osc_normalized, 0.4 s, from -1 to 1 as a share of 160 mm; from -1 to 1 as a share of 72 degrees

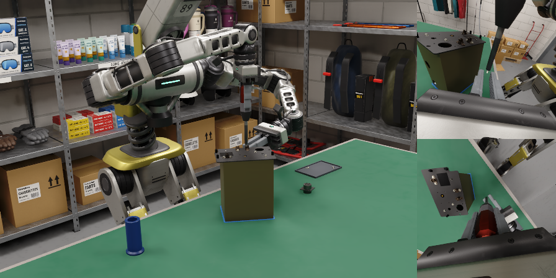R 334 119 1065, 1 0 -100, -87 49 -1, 33. L 335 130 919, -8 -97 -24, -100 8 0, 14. Base. Camera 1397 -947 1420, -73 62 -30, 66 75 -4

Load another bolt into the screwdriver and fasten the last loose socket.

[0.001, 0.000, 0.025, 0.000, 0.000, 0.000, 0.58, -0.002, 0.041, 0.013, -0.002, 0.002, 0.000, 0.76, 0.000, 0.000, 0.000]
